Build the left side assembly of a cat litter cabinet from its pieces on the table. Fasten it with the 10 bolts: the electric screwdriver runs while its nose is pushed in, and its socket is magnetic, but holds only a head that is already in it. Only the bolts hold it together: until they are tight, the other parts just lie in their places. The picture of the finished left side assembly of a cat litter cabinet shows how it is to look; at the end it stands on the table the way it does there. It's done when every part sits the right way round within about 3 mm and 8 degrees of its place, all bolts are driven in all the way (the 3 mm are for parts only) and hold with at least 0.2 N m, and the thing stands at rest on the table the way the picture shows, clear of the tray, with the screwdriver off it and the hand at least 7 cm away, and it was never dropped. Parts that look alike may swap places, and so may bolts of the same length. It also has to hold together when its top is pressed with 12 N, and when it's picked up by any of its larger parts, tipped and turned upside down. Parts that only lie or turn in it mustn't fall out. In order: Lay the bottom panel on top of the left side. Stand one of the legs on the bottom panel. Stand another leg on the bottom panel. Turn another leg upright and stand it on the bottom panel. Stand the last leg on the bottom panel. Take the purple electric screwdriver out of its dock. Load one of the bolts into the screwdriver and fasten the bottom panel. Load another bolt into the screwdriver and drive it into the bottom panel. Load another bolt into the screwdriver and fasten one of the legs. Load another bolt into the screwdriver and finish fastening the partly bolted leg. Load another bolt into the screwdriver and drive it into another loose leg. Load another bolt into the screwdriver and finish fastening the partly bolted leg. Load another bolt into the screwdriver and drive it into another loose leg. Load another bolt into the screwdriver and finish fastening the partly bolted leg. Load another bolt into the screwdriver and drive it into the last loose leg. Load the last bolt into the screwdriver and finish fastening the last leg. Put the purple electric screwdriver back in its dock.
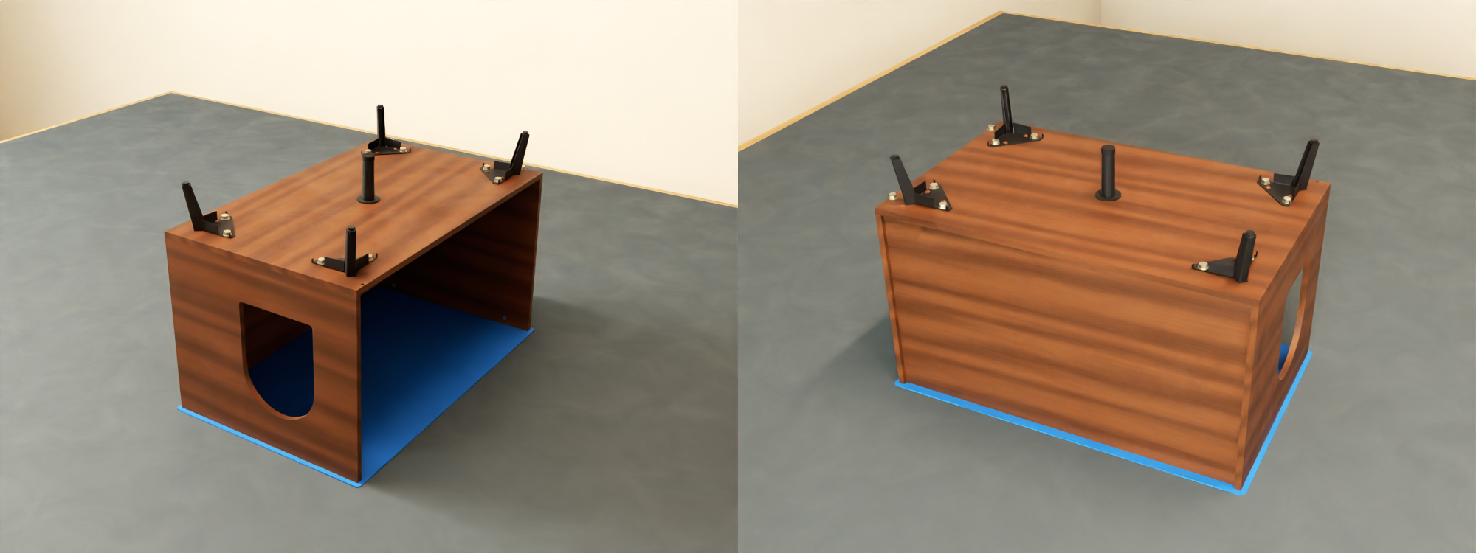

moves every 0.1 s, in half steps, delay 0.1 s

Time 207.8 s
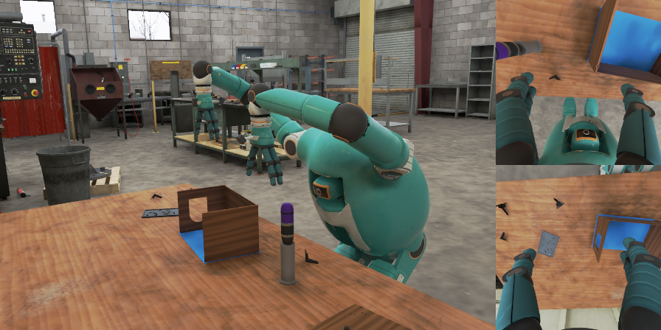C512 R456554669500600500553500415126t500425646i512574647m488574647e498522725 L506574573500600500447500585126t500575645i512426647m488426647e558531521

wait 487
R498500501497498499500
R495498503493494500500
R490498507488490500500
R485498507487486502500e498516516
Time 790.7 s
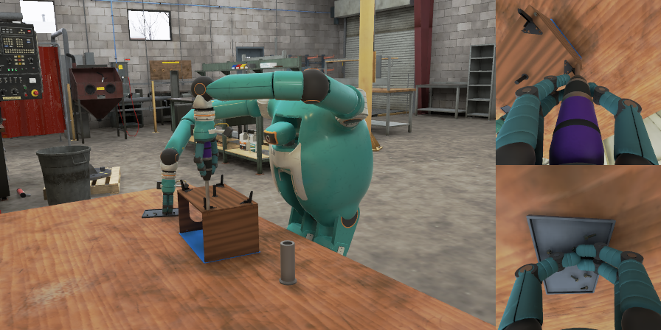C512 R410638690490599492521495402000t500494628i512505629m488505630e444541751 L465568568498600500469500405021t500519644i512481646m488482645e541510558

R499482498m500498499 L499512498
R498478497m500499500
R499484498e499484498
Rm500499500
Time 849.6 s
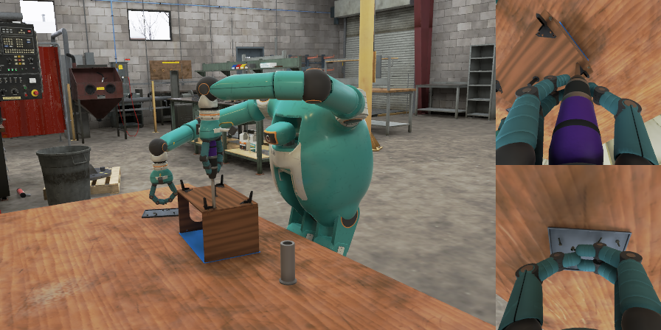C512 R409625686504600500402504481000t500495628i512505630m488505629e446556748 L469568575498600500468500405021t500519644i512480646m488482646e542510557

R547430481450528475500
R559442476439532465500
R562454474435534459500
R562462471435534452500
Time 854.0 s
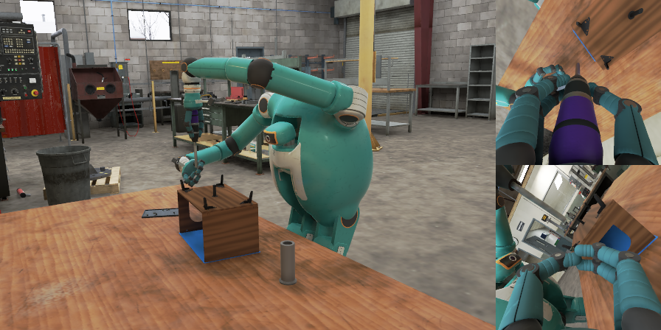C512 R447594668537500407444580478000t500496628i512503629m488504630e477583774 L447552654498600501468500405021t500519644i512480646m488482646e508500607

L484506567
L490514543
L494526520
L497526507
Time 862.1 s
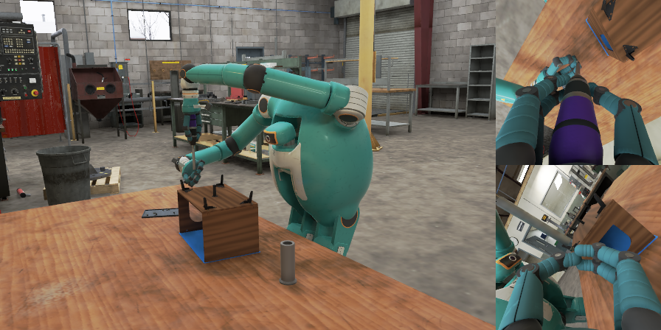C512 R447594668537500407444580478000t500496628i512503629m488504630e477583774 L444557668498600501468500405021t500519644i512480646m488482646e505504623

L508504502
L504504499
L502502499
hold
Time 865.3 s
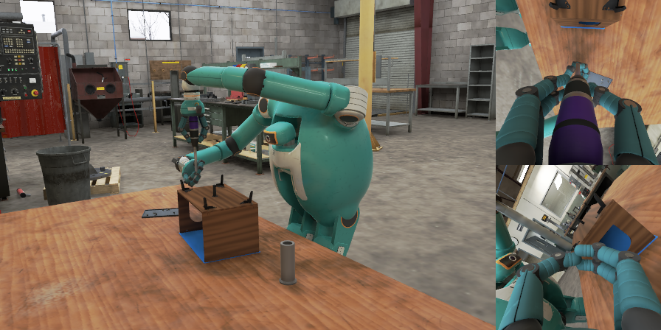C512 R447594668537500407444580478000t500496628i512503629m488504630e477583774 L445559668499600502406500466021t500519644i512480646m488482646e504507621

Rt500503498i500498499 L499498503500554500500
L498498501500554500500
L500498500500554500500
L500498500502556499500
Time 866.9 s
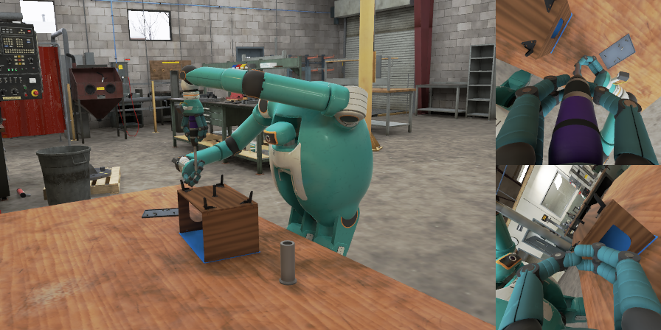C512 R447594668537500407444580478000t500496628i512503629m488504630e477583774 L445558669502600502416500555021t500519644i512480646m488482646e504509623

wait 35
L502500499
L502502499500502500500
hold
L500500500500496500500
L500500500500478500500
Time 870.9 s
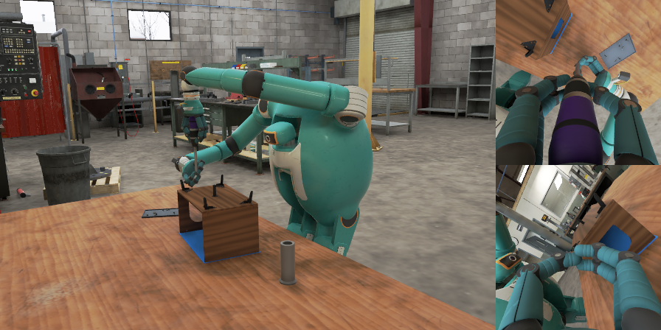C512 R447594668537500407444580478000t500496628i512503629m488504630e477583774 L445559669502600502417500555021t500519644i512480646m488482646e504509622

L498500501500458500500
L498500501500446500500
L500498500500444500500
L499496498500446500500
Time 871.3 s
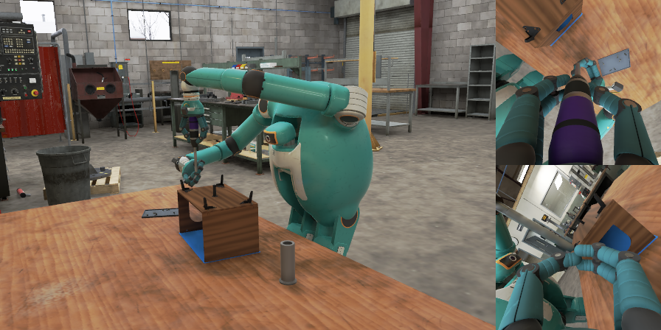C512 R447594668537500407444580478000t500496628i512503629m488504630e478583774 L445559669501600502404500527021t500519644i512480646m488482646e504509622

L501496497500446500500
L502498499500446500500
L500498500500446500500
L498498501500446500500
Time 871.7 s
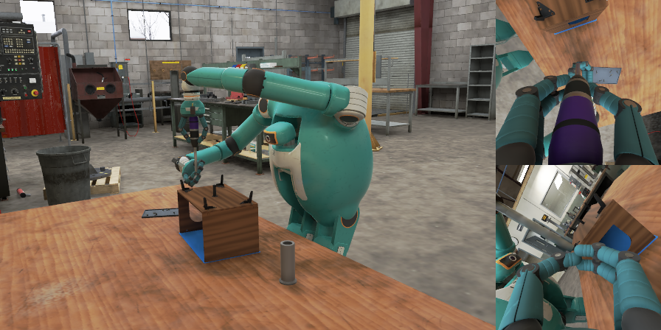C512 R447594668537500407444580478000t500496628i512503630m488504630e477583774 L445559668500600502401500487021t500519644i512480646m488482646e504508621

L498498501500446500500
L497498499500446500500
L498498497500446500500
L501500497500444500500
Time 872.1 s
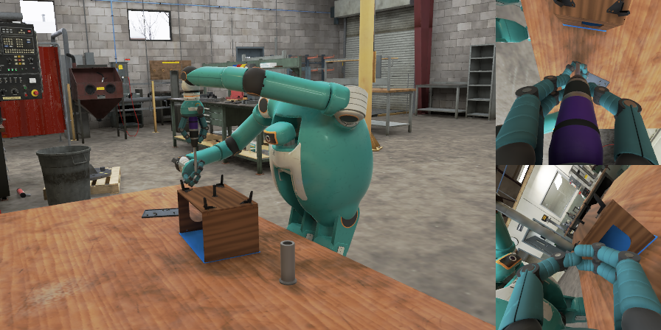C512 R447594668537500407444580478000t500496628i512503629m488504630e478583774 L445559668499600502414500449021t500519644i512480646m488482646e504507622

L502498499500444500500t500471485
L503498501500446500500
L503498501500446500500
L500498500500446500500
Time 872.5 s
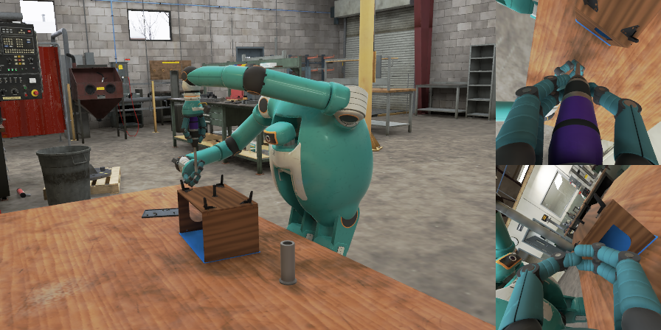C512 R447594668537500407444580478000t500496628i512503630m488504630e477583774 L445559668498600501442500419021t500520644i512480646m488482646e505506621

L499498498500450500500
L500498500500468500500
hold
hold
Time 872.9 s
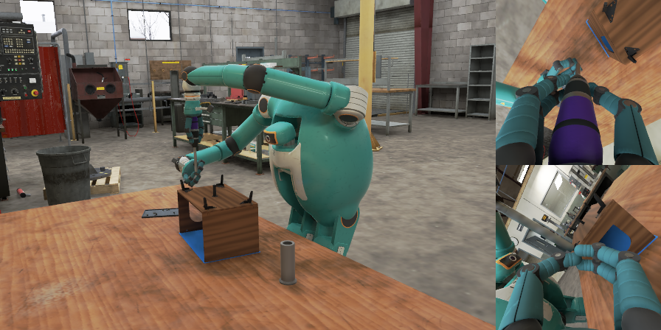C512 R447594668537500407444580478000t500496628i512503630m488504630e478583774 L445559668498600500468500405021t500520644i512480646m488482646e505505622

L502496499
L502494499
L500494500
L500494500
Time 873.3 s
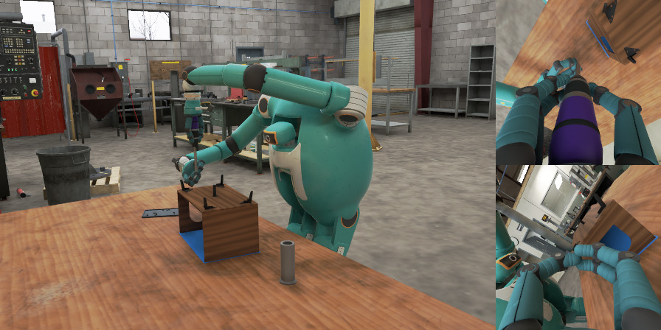C512 R447594668537500407444580478000t500496628i512503629m488504630e477583774 L445559668498600501468500405021t500519644i512480646m488482646e505504621

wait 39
Ri500498499
Rt500502499i500499499m500499499
Rt500497500i500504500m500503500
Rt500493501i500508501m500507501
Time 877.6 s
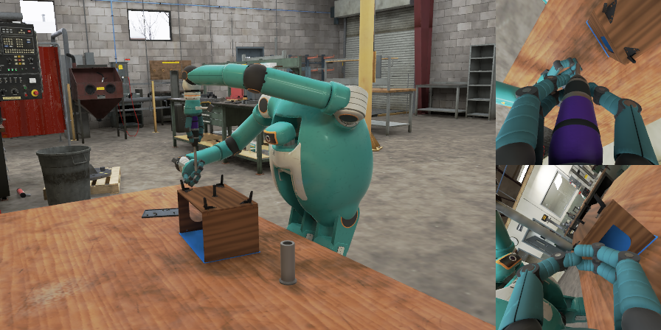C512 R447594668537500407444580478000t500496628i512503629m488504630e477583774 L445559668498600501468500405021t500519644i512480646m488482646e505504622

Rt500492501i500508501m500507501
Rt500494501
hold
hold
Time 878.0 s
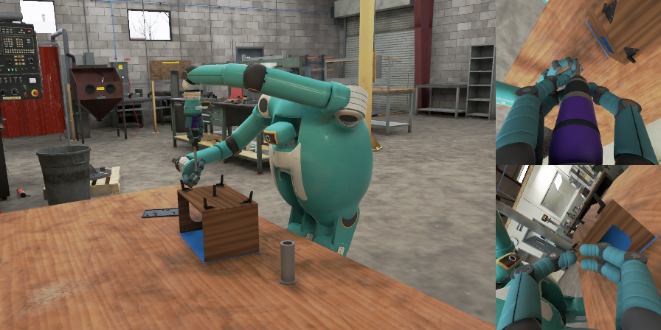C512 R447594668537500407444580478005t500488629i512511630m488511631e478583774 L445559668498600501468500405021t500519644i512480646m488482646e505504622

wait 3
L500490500
L500478500
L500468500
L500466500
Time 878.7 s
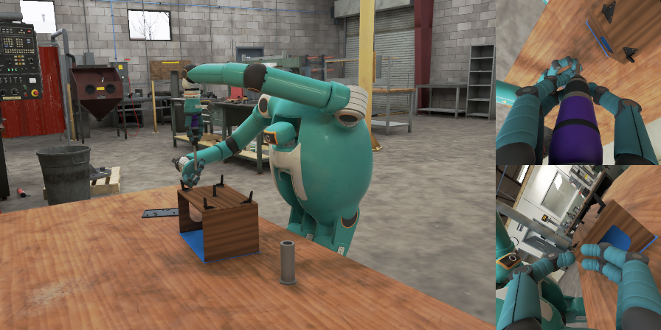C512 R447594668537500407444580478007t500487629i512512631m488512631e477583774 L445557668498600500468500405021t500519644i512480646m488482646e505503622

L504474488
L506484470
R497502509 L511494443
R491502523501500497500 L515500421
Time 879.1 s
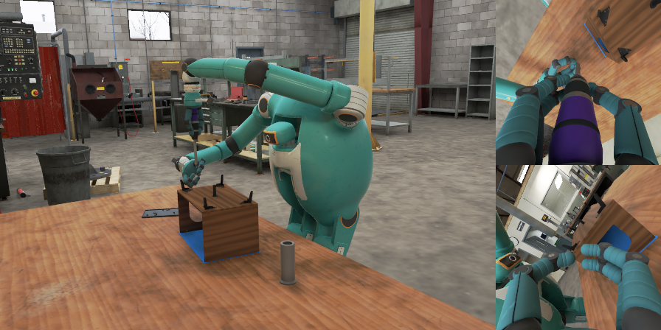C512 R447594668537500407444580478007t500487629i512512631m488512631e478583774 L446551665498600501468500405021t500519644i512480646m488482646e506501620

R482502535508500490500 L517500405
R475504542519500481500 L516498396
R473510536534502468500 L517498394
R475516524548506452500 L517498394500498500500
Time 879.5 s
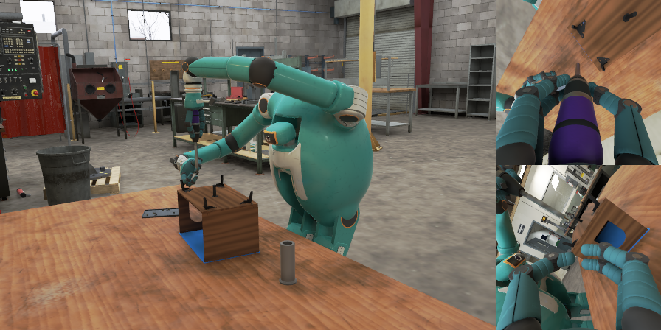C512 R443594675537503407450585483007t500487629i512512631m488512631e477580777 L449552646498600501468500405021t500519644i512480646m488482646e510499601

R475518514555512445500 L518498395
R476520511558516443500 L519500397
R477520508558520443500 L519498397
R478520507558526446500 L519496397
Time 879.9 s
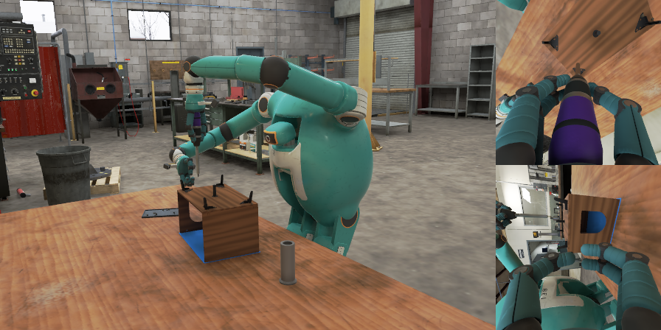C512 R438599678536525410486597521007t500487629i512512631m488512631e470566781 L453552623497600501469500405021t500519644i512480646m488482646e518500585

R480520506558530446500 L520496394
R480518506557534449500 L521498396
R478520507557538451500 L519500397
R478520507555542452500 L517498401
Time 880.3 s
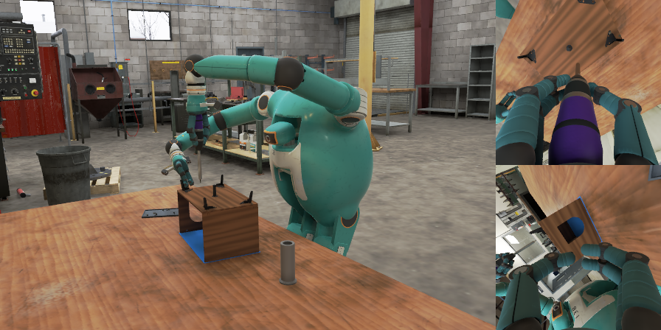C512 R433604680532548418531576557007t500487629i512512631m488512631e463552780 L457552601498600501469500405021t500519644i512480646m488482646e527501572

R478520507553548453500 L514500412
R477518508554550458500 L511502429
R477518508551554462500 L506518453
R477520505551558465500 L502536477
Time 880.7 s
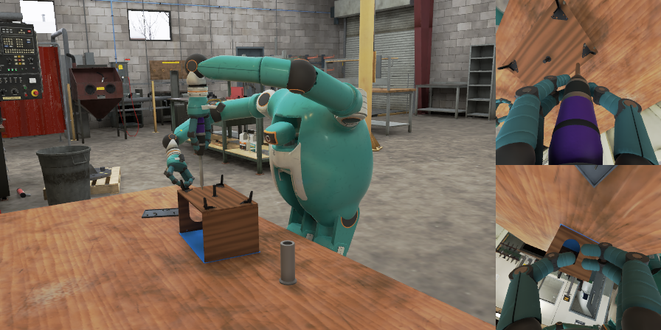C512 R428609682527569432571534562007t500487629i512512631m488512631e457543776 L460552582498600501469500405021t500519644i512480646m488482646e534503565

R477522505550562467500 L502546492
R479520504548564471500 L502540499
R482520505546566475500 L501524502
R483522506545568478500
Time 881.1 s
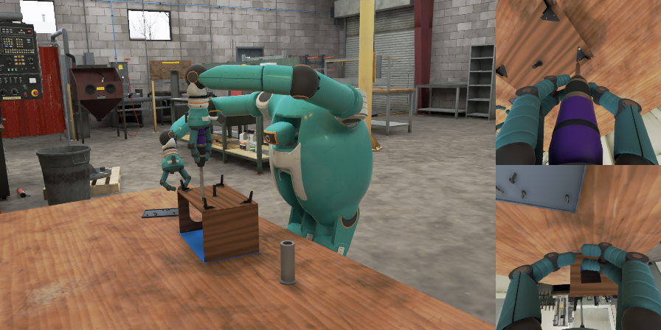C512 R423613683519585450596496529007t500487629i512512631m488512631e452537770 L460561578498600501469500405021t500519644i512480646m488482646e535507563

R482530505541566483500
R482542505535562487500
R486554504526546493500e483512463
R492558503517528496500
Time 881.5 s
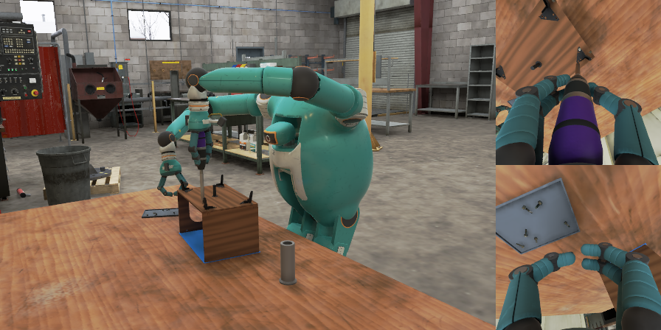C512 R419620685512595470596481478007t500487629i512512631m488512631e448537762 L460562579498600501469500405021t500519644i512480646m488482646e535508563

R497552499506514498500 L500498500
R500546500
R500528500
hold
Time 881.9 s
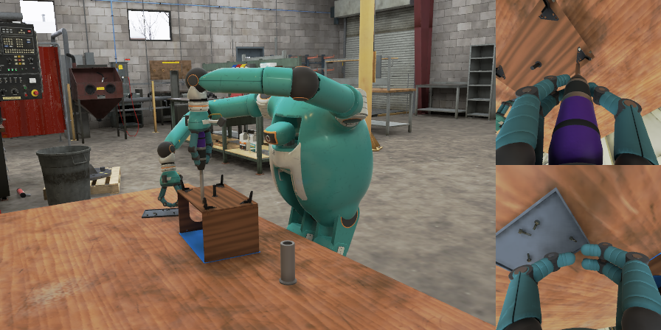C512 R418632685510596475592481464007t500487629i512512631m488512631e446541757 L460562579498600501469500405021t500519644i512480646m488482646e535508563

R501502502
hold
Lm500522490
hold
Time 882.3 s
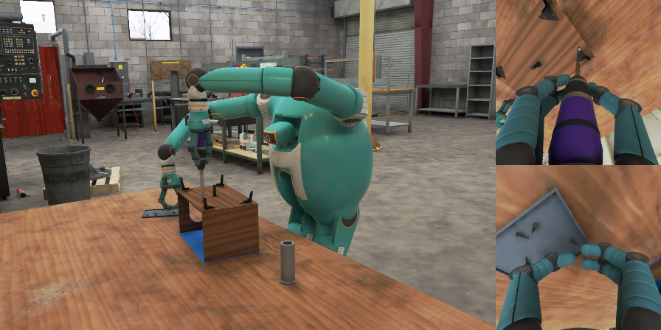C512 R418633685510596475592481465007t500487629i512512631m488512631e446542757 L460562579498600501469500405021t500519644i512481646m488482646e535508563

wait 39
R500506500 L502500499
R500516500 L504502499
R498520501 L506504498
R498516501 L503504498
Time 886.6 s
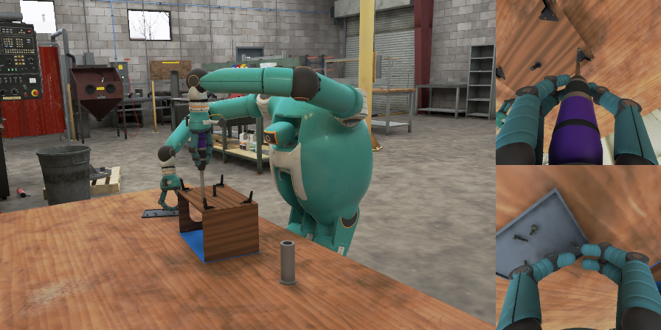C512 R418635685510596475592481465007t500487629i512512631m488512631e446543756 L461563578498600501469500405021t500519644i512481646m488482646e535508563

R500514500 L502504499
R502514499 L502504499
R500510500
hold
